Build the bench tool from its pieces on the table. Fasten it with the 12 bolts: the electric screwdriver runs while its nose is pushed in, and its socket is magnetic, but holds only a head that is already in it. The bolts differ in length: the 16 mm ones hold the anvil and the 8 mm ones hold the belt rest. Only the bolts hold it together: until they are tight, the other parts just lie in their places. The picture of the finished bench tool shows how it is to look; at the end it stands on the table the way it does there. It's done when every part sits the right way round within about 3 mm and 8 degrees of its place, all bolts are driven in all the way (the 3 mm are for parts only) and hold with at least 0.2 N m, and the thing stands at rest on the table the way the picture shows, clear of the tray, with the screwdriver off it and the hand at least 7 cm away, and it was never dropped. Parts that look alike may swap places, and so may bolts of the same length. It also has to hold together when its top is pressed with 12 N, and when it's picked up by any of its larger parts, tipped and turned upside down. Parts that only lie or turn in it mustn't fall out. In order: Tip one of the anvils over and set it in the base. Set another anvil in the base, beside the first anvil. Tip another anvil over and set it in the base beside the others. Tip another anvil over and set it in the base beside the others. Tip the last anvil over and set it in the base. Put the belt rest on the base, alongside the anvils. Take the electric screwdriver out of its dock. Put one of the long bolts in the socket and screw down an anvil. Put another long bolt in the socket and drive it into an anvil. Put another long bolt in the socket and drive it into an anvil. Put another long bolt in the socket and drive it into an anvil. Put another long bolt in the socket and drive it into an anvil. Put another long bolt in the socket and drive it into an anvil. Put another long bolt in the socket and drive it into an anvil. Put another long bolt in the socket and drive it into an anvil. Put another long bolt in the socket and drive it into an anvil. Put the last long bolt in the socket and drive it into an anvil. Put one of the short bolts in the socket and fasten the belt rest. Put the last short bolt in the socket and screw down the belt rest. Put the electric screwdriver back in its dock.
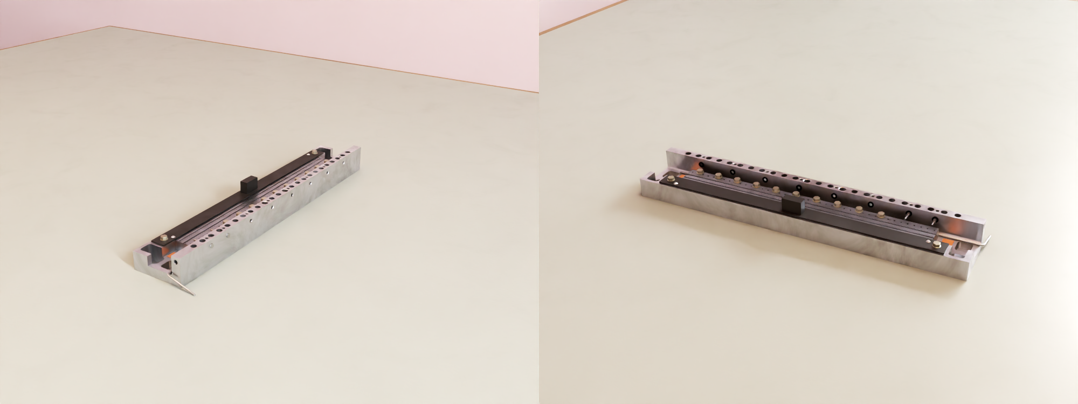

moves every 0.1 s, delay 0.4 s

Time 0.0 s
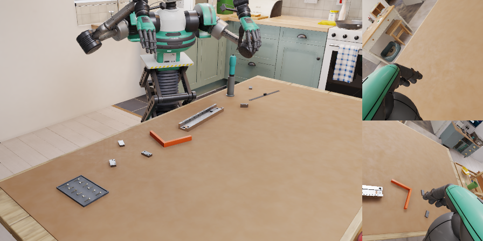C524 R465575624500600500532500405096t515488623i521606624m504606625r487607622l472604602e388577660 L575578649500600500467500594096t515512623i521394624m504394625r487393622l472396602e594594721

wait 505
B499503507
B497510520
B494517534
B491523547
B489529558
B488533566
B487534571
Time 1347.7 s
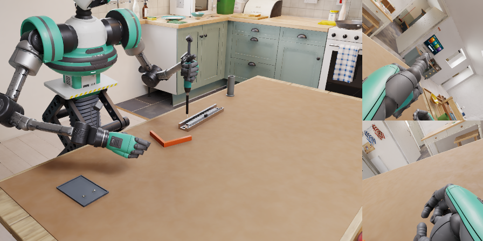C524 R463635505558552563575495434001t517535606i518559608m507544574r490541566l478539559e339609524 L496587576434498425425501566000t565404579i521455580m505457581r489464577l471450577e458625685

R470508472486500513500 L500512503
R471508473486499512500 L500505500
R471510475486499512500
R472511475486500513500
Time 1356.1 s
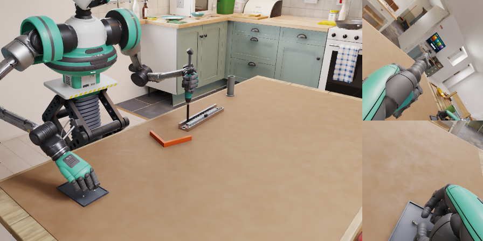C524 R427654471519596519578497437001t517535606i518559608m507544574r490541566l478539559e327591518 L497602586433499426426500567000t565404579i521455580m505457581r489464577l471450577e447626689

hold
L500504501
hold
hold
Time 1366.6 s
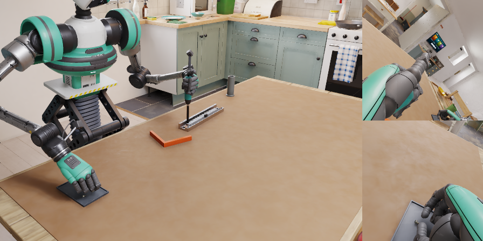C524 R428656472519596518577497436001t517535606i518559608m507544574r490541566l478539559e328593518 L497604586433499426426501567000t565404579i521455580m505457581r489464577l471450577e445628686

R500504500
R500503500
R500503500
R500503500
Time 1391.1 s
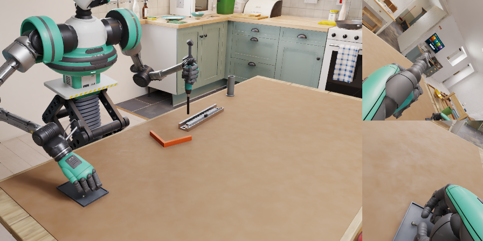C524 R429656472519596519578497438001t517536606i518559608m506544574r490540566l478539559e328596520 L497592586433499426426501567000t565404579i521455580m505457581r489464577l471450577e450627687

R500503501500497501500
R500503501
R500503500
R500504500
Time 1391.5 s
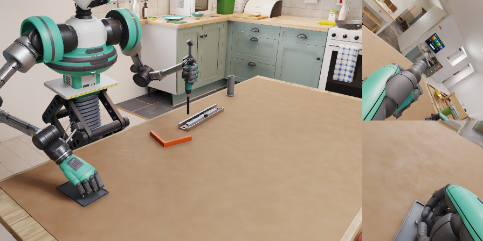C524 R429658473516597520582498444001t517536606i518559608m506544574r490540566l478539559e330598520 L497592586433499426426501567000t565404579i521455580m505457581r489464577l471450577e450627687

R500503500
R500503500
R499503500
R499503501
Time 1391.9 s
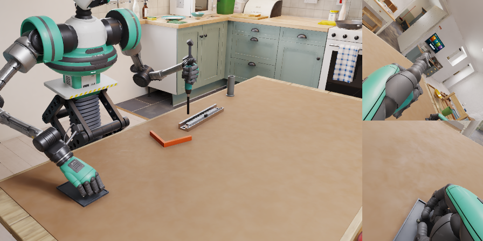C524 R429659473516597520583498445001t517536606i518559608m506544574r490540566l478539559e331598520 L497592586433499426426501567000t565404579i521455580m505457581r489464577l471450577e450627687

R500499500t500499501
R500499500
hold
hold
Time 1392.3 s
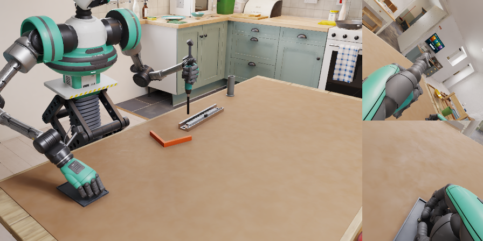C524 R429660473516597520583498445000t517536605i518559608m506544574r490540566l478539559e331599520 L497592587433499426426501567000t565404579i521455580m505457581r489464577l471450577e450627687

hold
Rt501500500
hold
hold
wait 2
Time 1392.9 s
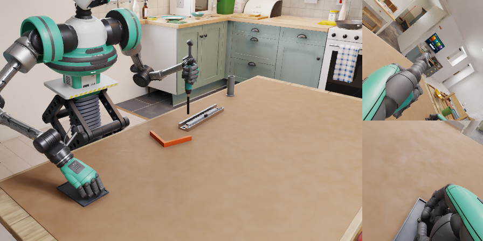C524 R429660473516597520583498445001t518535606i518559608m506544574r490540566l478539559e331599520 L497592587433499426426501567000t565404579i521455580m505457581r489464577l471450577e450627687

R500500500
hold
R500501500t499500500
hold
Rt500504500i501495500
hold
Ri501495500
Ri500496500
Rt499502501
Rt499503501
Rt499500500i500498499
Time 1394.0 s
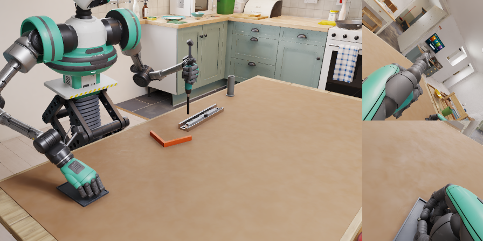C524 R429660473516597520583498445000t518539606i519554608m506544574r490540566l478539559e331599520 L497592587433499426426501567000t565404579i521455580m505457581r489464577l471450577e450627687

Rt500500499i501497498m500500498r500500498l501500499
Rt500502499i501496498m500500497r500500497l500500497
Rt500502499m500500497r500500497
Rm500500497r500500497
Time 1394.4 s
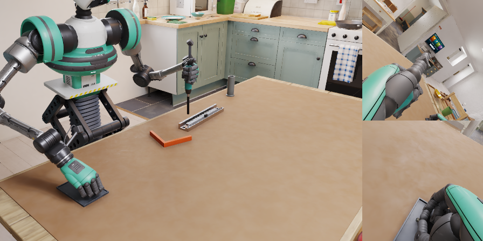C524 R429660473516597520583498445000t518540606i519553609m506544574r490540566l479539559e331599520 L497592587433499426426501567000t565404579i521455580m505457581r489464577l471450577e450627687

Rm500500497r500501498l500501499
hold
Rr500501499l501500499
hold
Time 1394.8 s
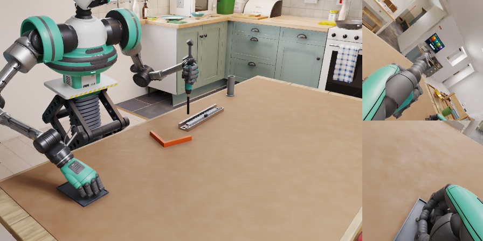C524 R429660473516597520583498445000t518539606i519552608m506544570r490540562l478539556e331599520 L497592587433499426426501567000t565404579i521455580m505457581r489464577l471450577e450627687

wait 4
Re502512507
hold
hold
Rt501503499
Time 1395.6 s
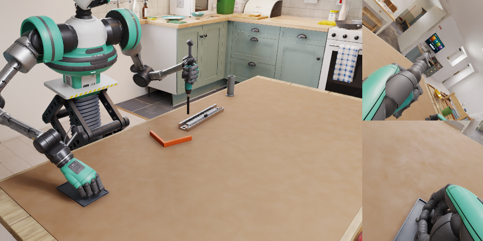C524 R429660473516597520583498445000t518539606i519552608m506544568r490541561l479540555e331599520 L497592587433499426426501567000t565404579i521455580m505457581r489464577l471450577e450627687

hold
hold
hold
hold
